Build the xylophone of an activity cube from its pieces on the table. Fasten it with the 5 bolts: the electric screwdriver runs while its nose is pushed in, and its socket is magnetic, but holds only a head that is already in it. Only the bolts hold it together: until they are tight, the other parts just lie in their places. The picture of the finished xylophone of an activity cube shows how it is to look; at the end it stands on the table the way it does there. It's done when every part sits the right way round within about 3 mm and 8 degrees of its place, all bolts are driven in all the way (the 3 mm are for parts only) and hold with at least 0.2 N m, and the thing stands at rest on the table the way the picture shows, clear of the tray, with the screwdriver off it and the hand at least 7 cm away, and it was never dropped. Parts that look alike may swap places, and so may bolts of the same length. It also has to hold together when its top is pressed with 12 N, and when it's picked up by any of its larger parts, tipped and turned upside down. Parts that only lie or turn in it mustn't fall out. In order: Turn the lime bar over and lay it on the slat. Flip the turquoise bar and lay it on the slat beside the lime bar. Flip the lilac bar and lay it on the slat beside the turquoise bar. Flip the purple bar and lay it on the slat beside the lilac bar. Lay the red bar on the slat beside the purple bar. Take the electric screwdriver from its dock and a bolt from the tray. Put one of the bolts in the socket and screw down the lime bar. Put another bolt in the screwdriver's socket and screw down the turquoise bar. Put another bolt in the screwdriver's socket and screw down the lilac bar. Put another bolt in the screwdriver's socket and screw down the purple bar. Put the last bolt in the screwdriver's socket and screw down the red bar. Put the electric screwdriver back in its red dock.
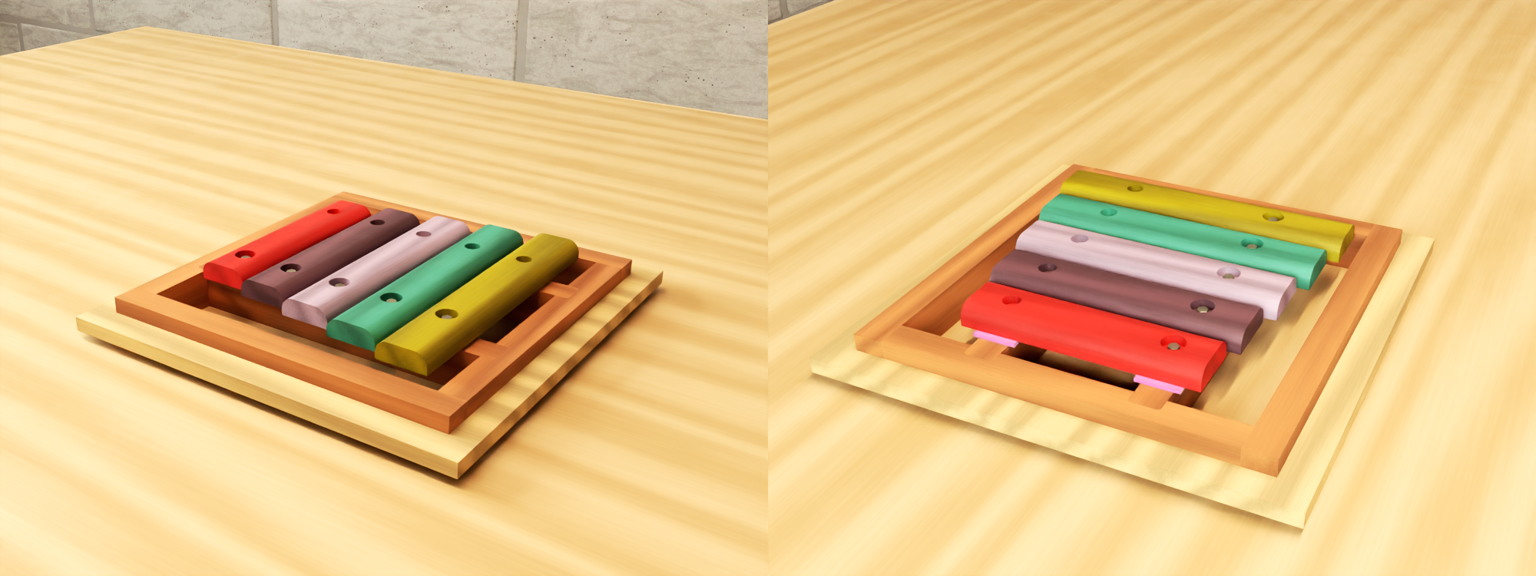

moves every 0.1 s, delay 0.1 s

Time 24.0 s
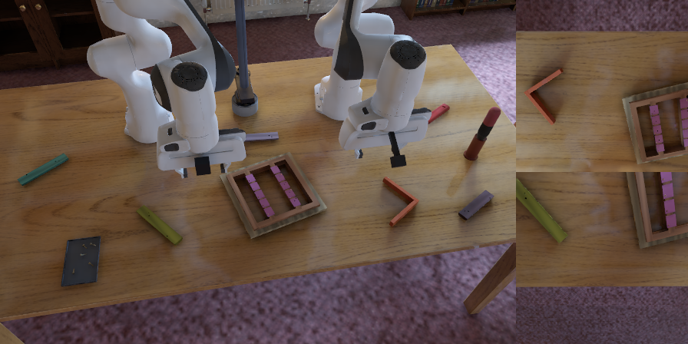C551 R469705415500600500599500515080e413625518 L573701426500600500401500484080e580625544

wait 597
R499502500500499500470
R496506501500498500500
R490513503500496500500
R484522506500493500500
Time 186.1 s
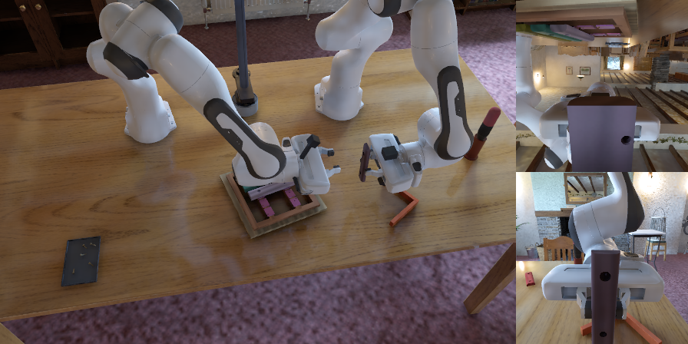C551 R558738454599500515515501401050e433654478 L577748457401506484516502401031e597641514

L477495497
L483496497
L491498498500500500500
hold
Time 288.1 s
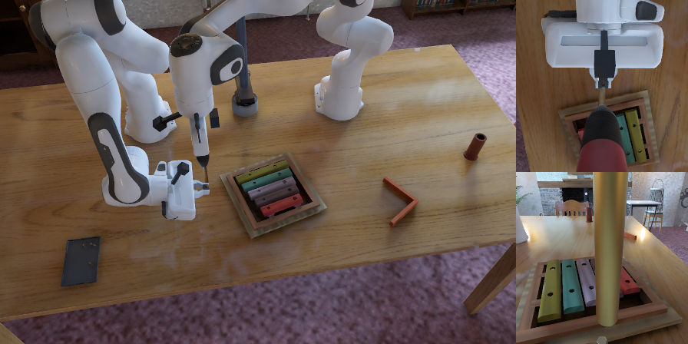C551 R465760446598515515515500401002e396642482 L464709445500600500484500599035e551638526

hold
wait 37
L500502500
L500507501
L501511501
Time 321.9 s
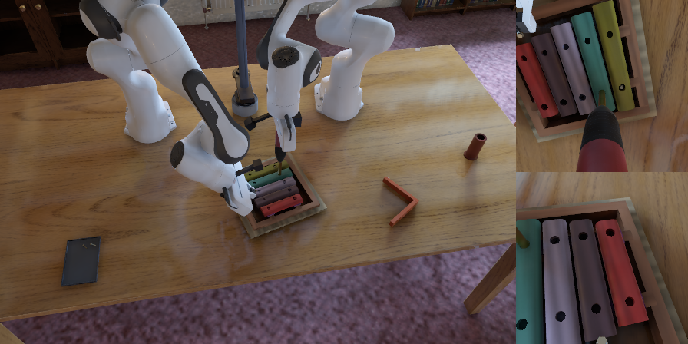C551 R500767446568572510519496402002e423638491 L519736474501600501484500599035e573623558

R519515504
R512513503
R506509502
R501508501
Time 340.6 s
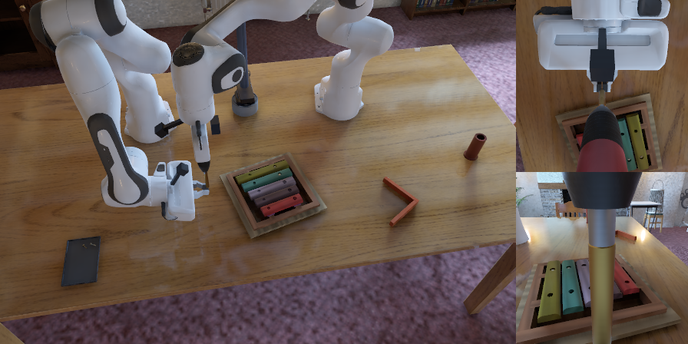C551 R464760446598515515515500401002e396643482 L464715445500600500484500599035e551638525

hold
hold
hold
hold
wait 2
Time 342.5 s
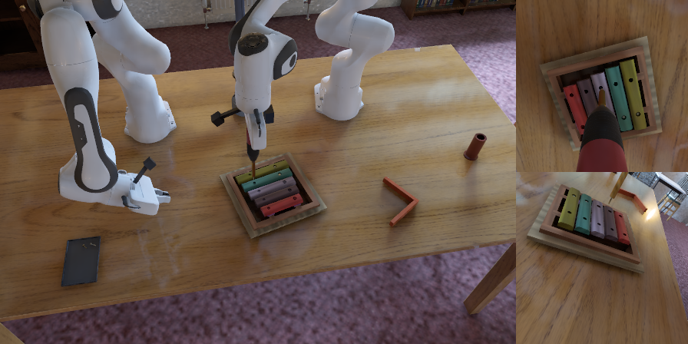C551 R434759437588546514537453420011e394634493 L501717458500600500485500599035e569624548

R463505486473483515500 L544513514
R464505486475481515500 L535512513
R464506486476479515500 L524513509
R464507486477478516500 L513514505
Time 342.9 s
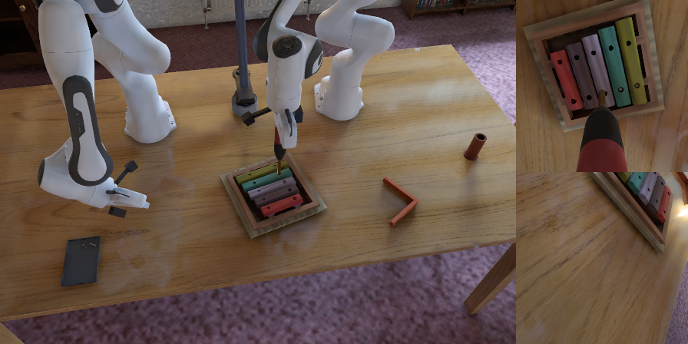C551 R418761431573568512565438456011e394632497 L519723464500600500484500599035e574622558

R464507485478477516500 L506512502
R464507486480475516500 L502508501
R464509487482474516500 L500503500
R463509488484473516500
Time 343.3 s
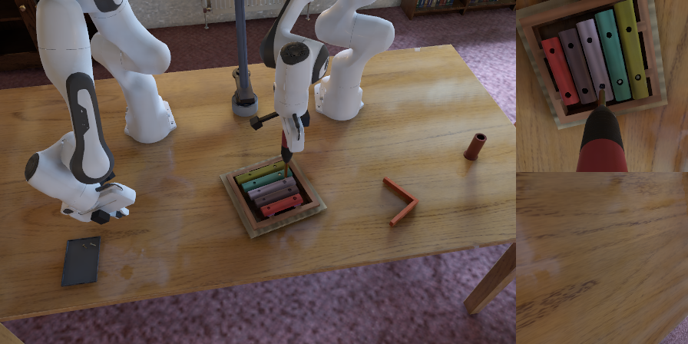C551 R403764425552585508585448502011e394632498 L523728465500600500484500599035e575622558

R463510487486473517500
R464510486487472517500
R465511486489471517500
R465511487491472517500
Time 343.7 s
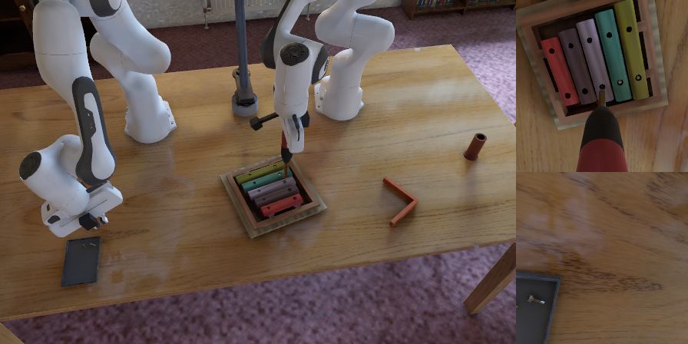C551 R387768419527596505585473546011e393634495 L523728465500600500484500599035e574622558

R470511489494475516500
R476511491496480513500
R484513494498487509500
R491515497499493505500
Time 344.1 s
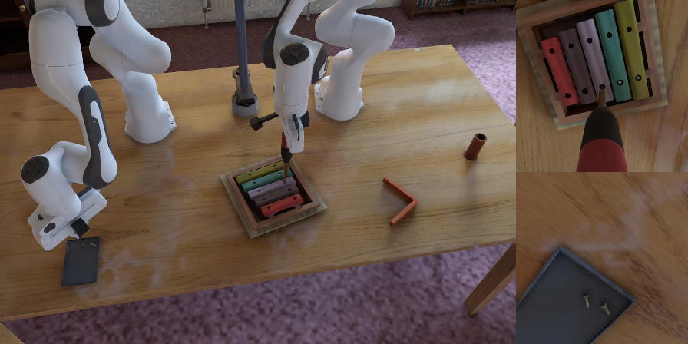C551 R374772414505600501565496576011e392637490 L523728465500600500484500599035e574622558

R496516499499497502500
R499514500
hold
hold
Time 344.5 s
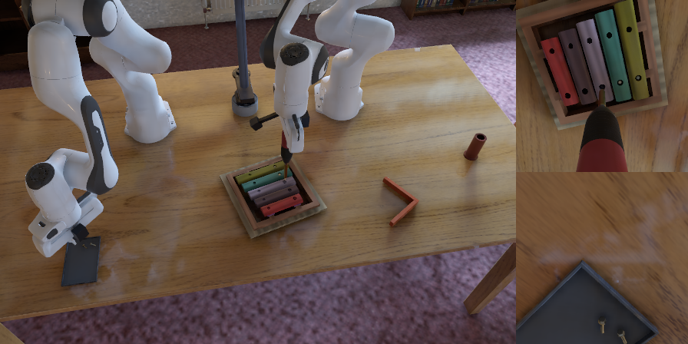C551 R371778414500600500559500581011e391640486 L523728465500600500484500599035e574622558

R500500500
hold
hold
hold
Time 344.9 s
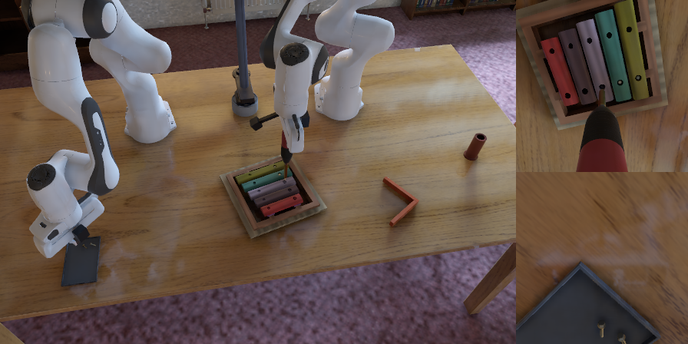C551 R372778414500600500560500580011e391641485 L523728465500600500484500599035e574622558

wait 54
R501505499 L500502500
R501511499 L500507500
R501515500 L500509500
R500514499500499500500 L499507500
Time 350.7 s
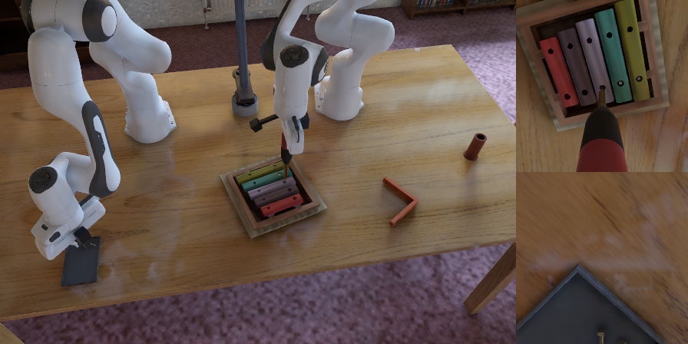C551 R372781413500600500560500580011e390642484 L523730465500600500484500599035e574623557

R500511499 L499505500
R500508500 L499505501
R500505500 L500505501
R500503500 L500504500
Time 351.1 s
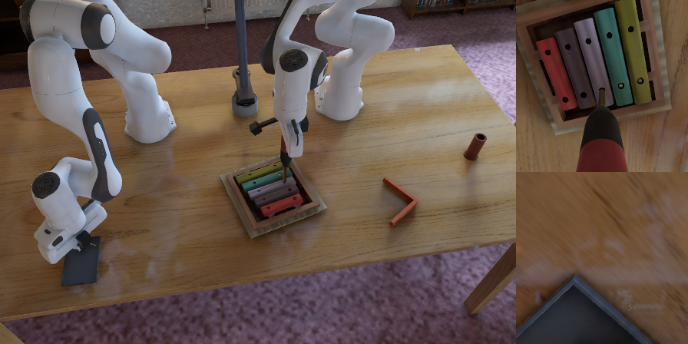C551 R372786413500600500559500581011e389645481 L522733465500600500484500599035e573623555

L500502500
R500501500
hold
hold
hold
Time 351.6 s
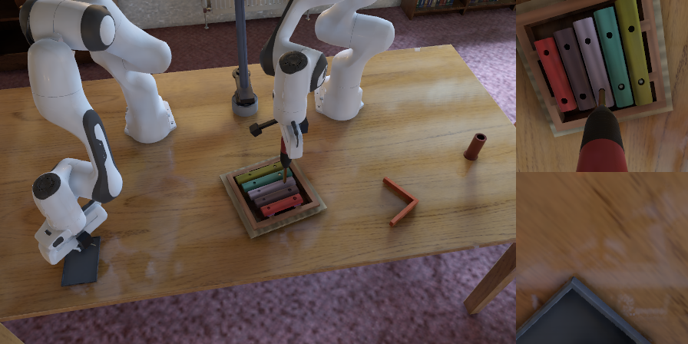C551 R372786413500600500559500581011e389646480 L522734465500600500484500599035e573623554

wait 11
R500500500500500500489
hold
hold
hold
hold
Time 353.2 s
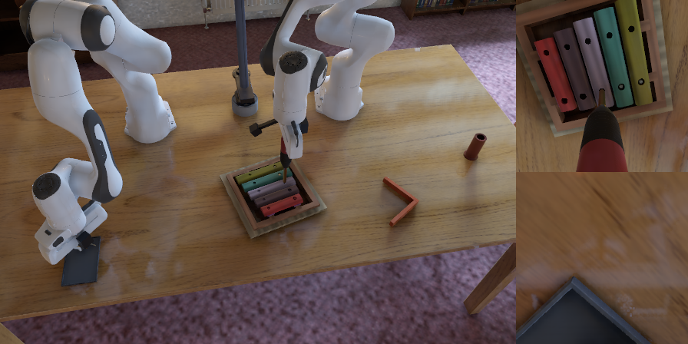C551 R372786413500600500559500581006e389646480 L522734465500600500484500599035e573623554

hold
R499500500
R499500499
R498500498
R498500497
R498499497500500500514
R499499498500500500505
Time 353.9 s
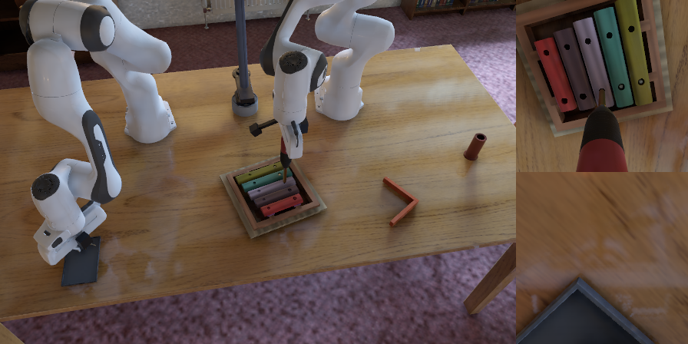C551 R371786412500600500559500581006e389646480 L522734465500600500484500599035e573623554

hold
hold
hold
hold
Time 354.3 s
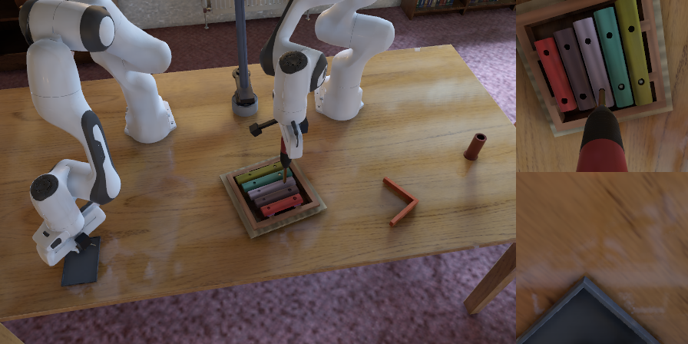C551 R371786412500600500559500581011e389646480 L522734465500600500484500599035e573623554

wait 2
R501500499
R503501498
R505501496
R507500495
R507500496
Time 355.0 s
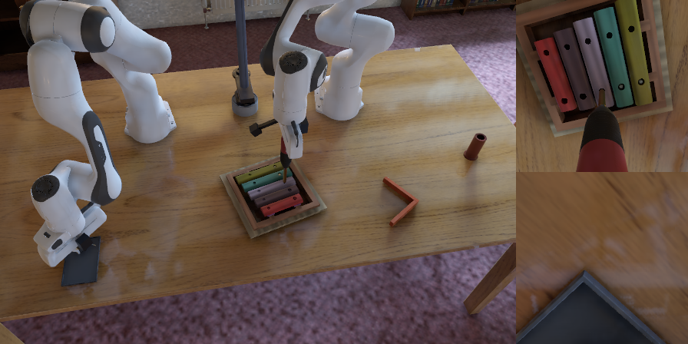C551 R372786411500600500559500581011e389646479 L522734465500600500484500599035e573623554

R504501498
hold
hold
hold
hold
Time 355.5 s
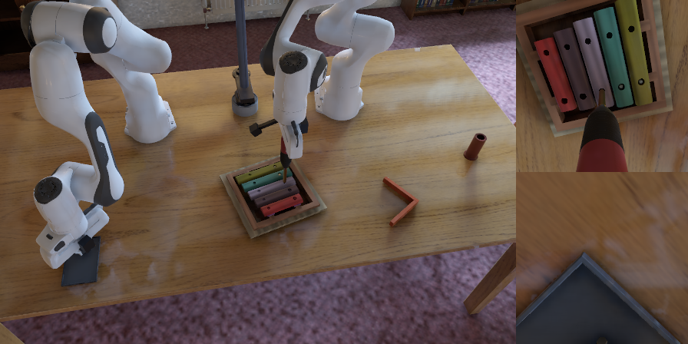C551 R374786410500600500559500581011e390647479 L522734465500600500484500599035e573623554

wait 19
R500501500500500500489 L500500500
L500502500
L500504500
L501505500
L501506500
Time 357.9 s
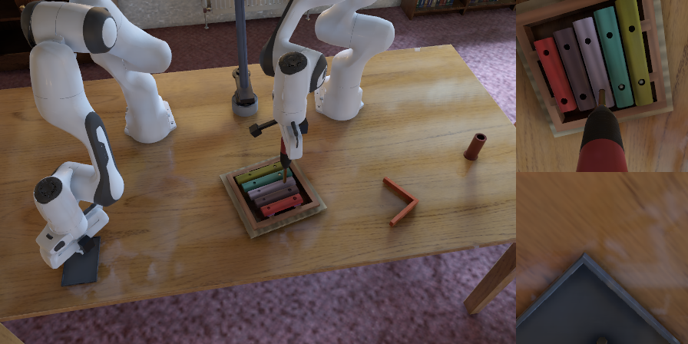C551 R374786410500600500559500581001e390647479 L522735465500600500484500599035e573623554

hold
R500498500
R500493500
R501485500500501500500
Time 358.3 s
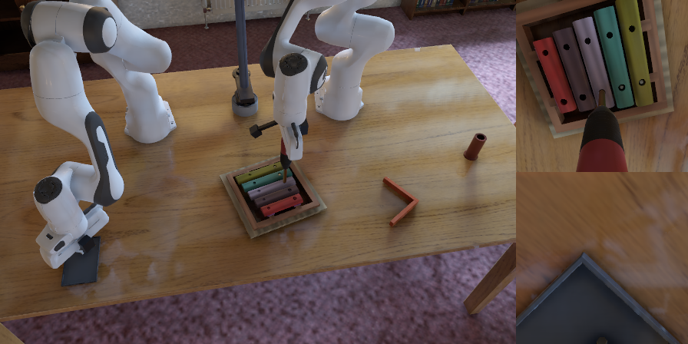C551 R374786410500600500559500581002e390646479 L522735465500600501484499599035e573623553

R505477500500502500500
R512475502501505498500
R522479505501511496500
R533486509502517495500 L500504500
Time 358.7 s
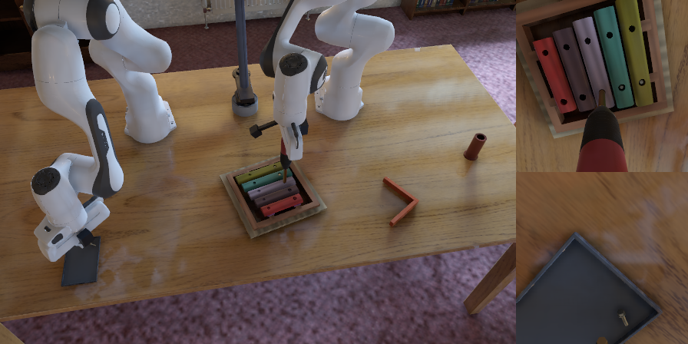C551 R377777411502600500564498577002e392641484 L522735465500600501484499599035e573623553

R544489513503522493500
R550489516504525492500
R551488518505526491500
R551489519506526491500
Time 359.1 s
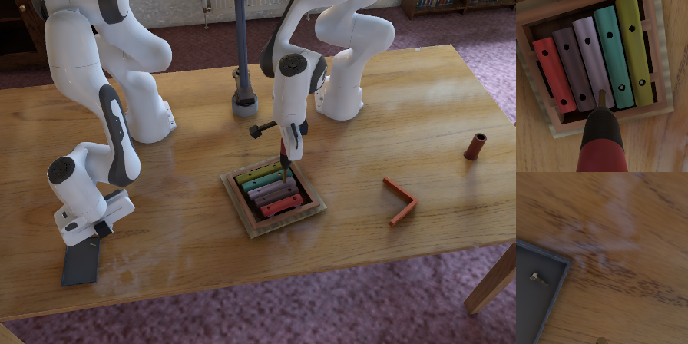C551 R396772416513599502585488551002e397636491 L522736465500600501484499599035e573623553

R551490520507526491500 L501504501
R551491521508526492500
R550492521509526492500
R551494522509525492500
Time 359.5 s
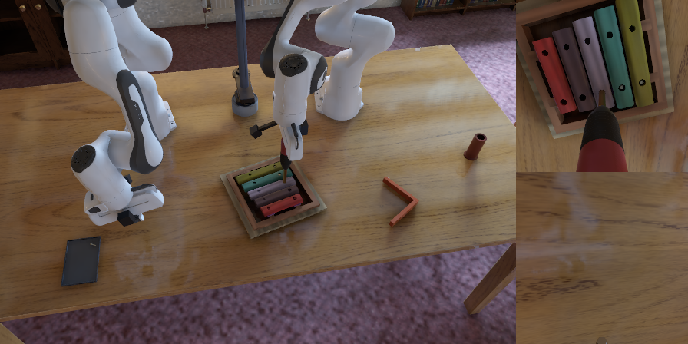C551 R417768425526597504596474512002e403632498 L522736465500600501484499599035e573623553

R552495524510525492500
R551496526511525492500 L501504501
R550496526512524492500
R549498528513523493500
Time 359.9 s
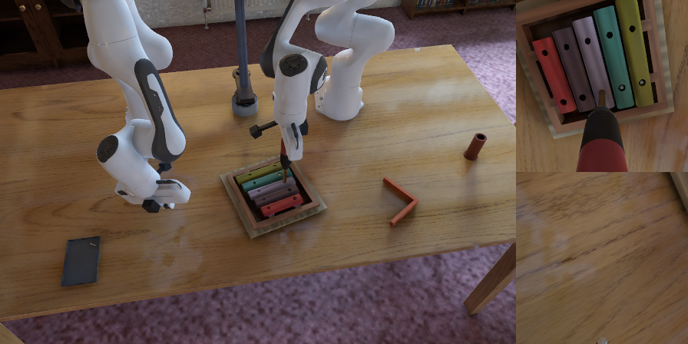C551 R439766435539592506589464471002e408629503 L522736465500600501484499599035e573623553

R547498528514523493500
R545498529514523493500
R545498529515523493500 L500503500
R546498531516522493500
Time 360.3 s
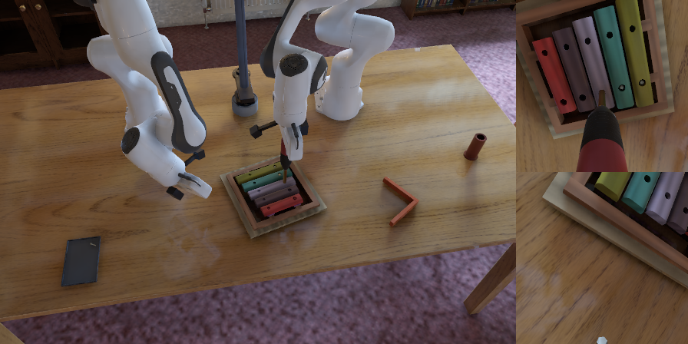C551 R459765447550586508569466436002e413628506 L522736465500600501484499599035e573623553

R545499532516522493500 L500504501
R545501533517521493500
R545504535518520493500
R542505534518519494500
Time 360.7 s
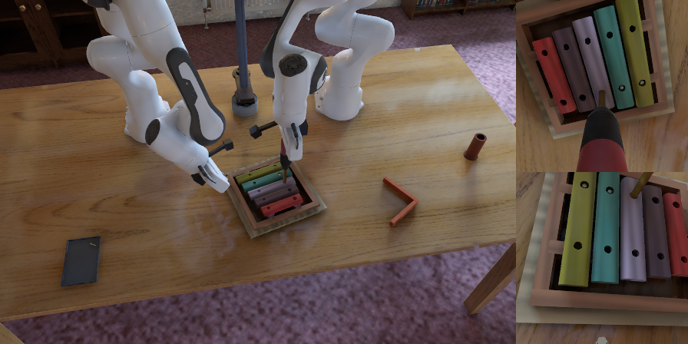C551 R478765461561578510540480410002e418628508 L522736465500600500484500599035e573623553

R537506530516516495500
R531508523513512495500
R525511516508508497500 L501504500
R521513510504504498500
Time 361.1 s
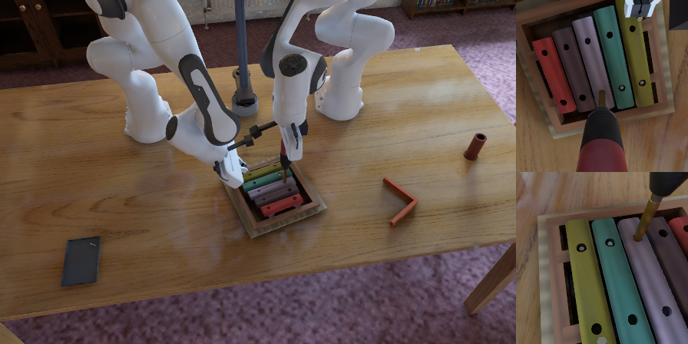C551 R493768472569572511517498402002e423631504 L522736465500600500484500599035e573623553

R518514505
R512513503
R506510502 L500503501
R501507501e500505491
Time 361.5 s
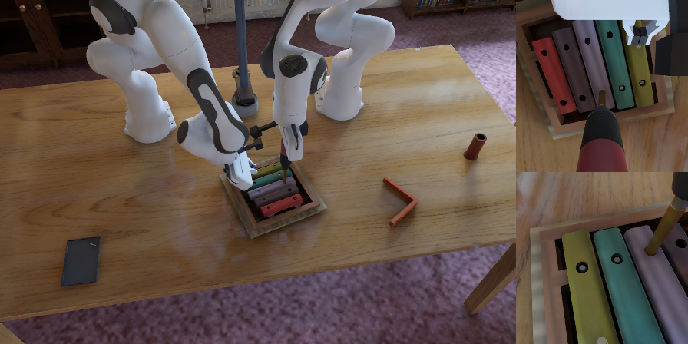C551 R499773475570571511516500401002e427636497 L522736465500600501484499599035e573623553

R500504500 L500504501
R500503500
hold
R500501500
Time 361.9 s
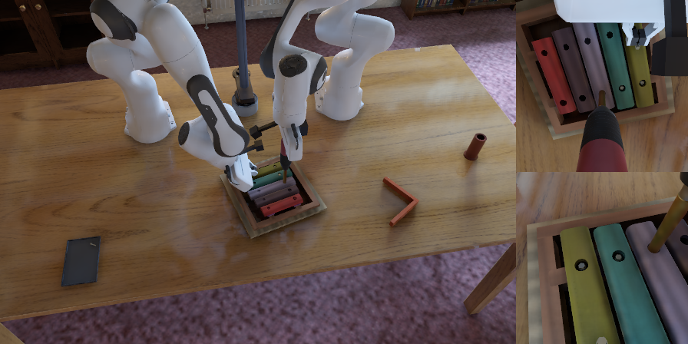C551 R500775475570571511516500401002e427638494 L522737465500600500484500599035e573623553

R500501499
R500502499
hold
R500501500
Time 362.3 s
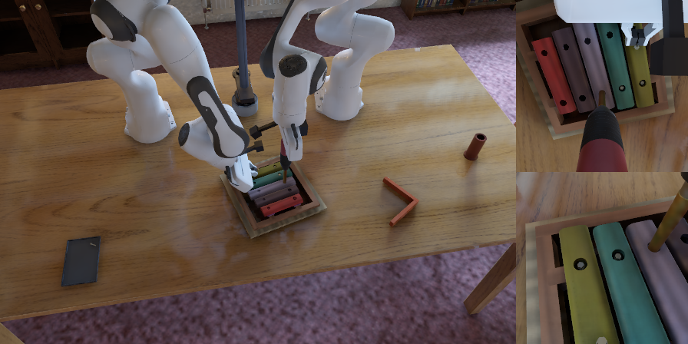C551 R500776475570571511516500401002e427638493 L522737465500600500484500599035e573623553

R500502500
hold
hold
hold
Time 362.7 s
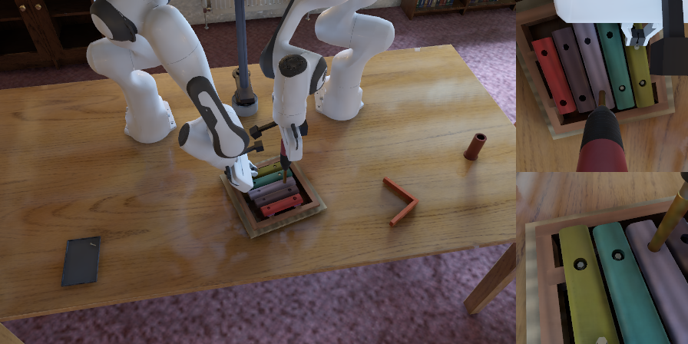C551 R500776475570571511516500401002e427638493 L522737465500600500484500599035e573623553

hold
hold
hold
hold
